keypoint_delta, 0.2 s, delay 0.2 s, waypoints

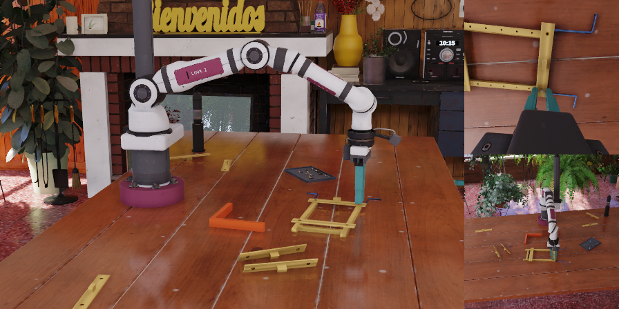R 313 484 1577, 0 100 0, 34 0 94, 16. Camera 514, 0 23 97, 100 1 0

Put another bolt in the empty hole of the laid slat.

R496485513
